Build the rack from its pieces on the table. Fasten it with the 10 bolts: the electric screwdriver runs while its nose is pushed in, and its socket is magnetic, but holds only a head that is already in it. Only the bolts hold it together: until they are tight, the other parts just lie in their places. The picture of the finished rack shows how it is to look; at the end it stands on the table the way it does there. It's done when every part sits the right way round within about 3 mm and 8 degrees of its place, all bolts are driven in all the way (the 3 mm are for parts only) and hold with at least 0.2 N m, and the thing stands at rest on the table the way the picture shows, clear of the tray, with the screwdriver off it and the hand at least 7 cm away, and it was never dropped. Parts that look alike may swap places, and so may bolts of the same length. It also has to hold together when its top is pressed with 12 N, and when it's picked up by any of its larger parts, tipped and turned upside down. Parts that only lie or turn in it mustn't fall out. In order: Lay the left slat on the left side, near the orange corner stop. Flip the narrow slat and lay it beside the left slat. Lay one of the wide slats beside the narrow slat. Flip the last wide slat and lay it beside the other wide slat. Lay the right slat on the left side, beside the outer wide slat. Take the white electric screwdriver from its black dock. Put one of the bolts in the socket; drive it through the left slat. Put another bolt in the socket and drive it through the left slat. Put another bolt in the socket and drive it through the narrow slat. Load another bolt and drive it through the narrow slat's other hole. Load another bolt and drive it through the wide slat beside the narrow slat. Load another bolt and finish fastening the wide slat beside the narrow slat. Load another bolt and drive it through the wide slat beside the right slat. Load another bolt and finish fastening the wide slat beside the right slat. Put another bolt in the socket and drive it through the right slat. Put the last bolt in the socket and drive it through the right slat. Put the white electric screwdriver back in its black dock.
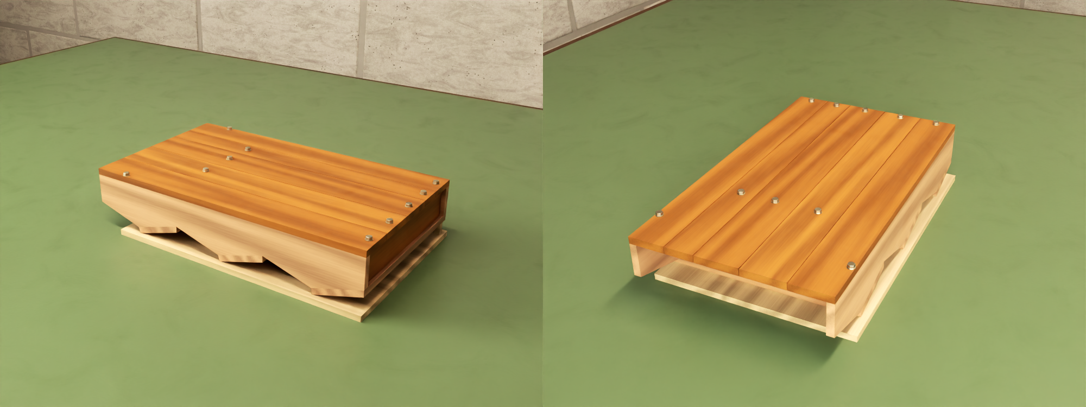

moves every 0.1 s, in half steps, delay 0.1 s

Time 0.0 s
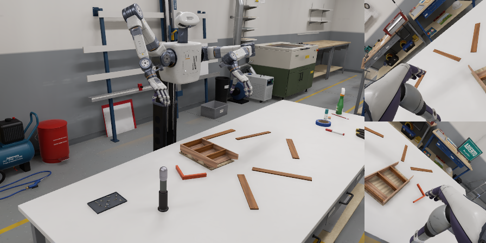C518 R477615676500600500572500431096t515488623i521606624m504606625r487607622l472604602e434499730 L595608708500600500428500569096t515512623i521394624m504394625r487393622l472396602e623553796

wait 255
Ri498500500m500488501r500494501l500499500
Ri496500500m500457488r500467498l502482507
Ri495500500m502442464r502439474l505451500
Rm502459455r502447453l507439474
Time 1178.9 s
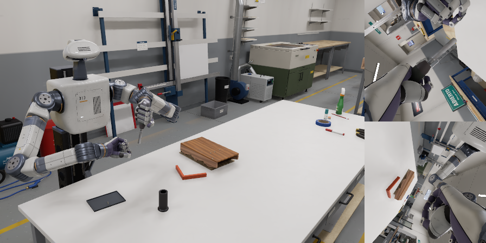C518 R451642562596525515485500599000t518541605i519554607m507544566r490542558l478541553e336654549 L474604556571519432570495571000t535436603i520461566m506463566r491469564l478470563e491628670

R530492518500500500500 L498514501
R521494515 L498510501
R513496509 L498506501
hold
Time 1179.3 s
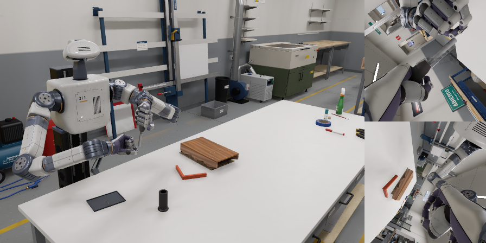C518 R457640566596524516483500599000t518541605i519554607m507544566r490542558l478541553e343654549 L474607556571519432570495571000t535436603i520461566m506463566r491469564l478470563e490630671

L500500500
hold
hold
Lr499490491
hold
Ll500489484
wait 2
Lm499492493
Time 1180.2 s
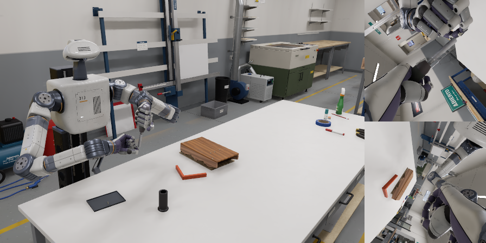C518 R457640566596524516484500599000t518541605i519554607m507544566r490542558l478541553e343654549 L474607556571519432570495571000t535436603i520461566m505463566r491469564l479470563e490631671

hold
hold
Ll499489485
Lm500492494
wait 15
Rt499502499 Lr498490492
hold
hold
Rt500502499
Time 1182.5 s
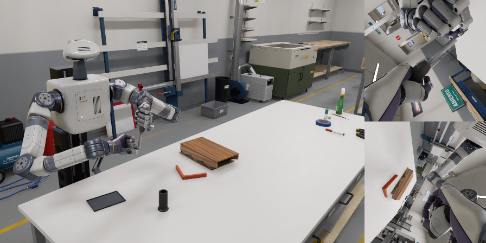C518 R457640566596524516484500599000t517541605i519554607m507544566r490542558l478541553e343654549 L474607556571519432570495571000t535436603i520461566m505463566r491469564l479470563e490631671

Li501494492
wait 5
L499500502i500494492
L497508505
L498512507
R501500502 L499510504
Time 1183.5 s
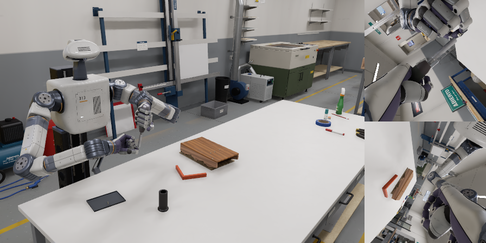C518 R457640566596524516484500599000t517541605i519554607m507544566r490542558l478541553e343654549 L474608557571519432570495571000t535436603i520461566m505463566r491469564l479470563e490631672

Rt501502499 L501506502
L498504501502500501500r499490491
L496504501m499492495
R498498501
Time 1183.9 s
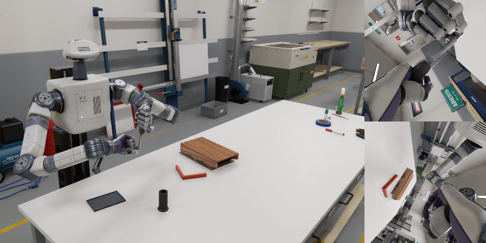C518 R458640566596524516484500599000t517541605i519554607m507544566r490542558l478541553e343654549 L474610557571519432570495571000t535436603i520461566m505463566r491469564l479470563e490632672

L496502499
L496502499500502500500m500492494
L497502497498506501500
L497502497498512501500
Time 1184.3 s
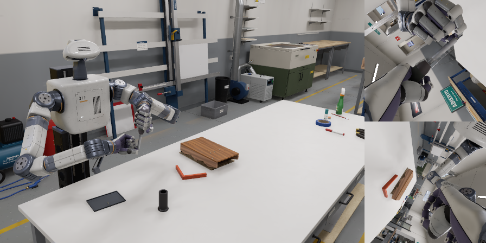C518 R457640566596524516484500599000t518540605i519554607m507544566r490542558l478541553e343654549 L473610557570519431570495571000t535436603i520461566m505463567r491469564l479470563e490632672

L494502495498520499500
Rt499502499 L492502494496530499500
L489502491494538500500
L485500490494542500500
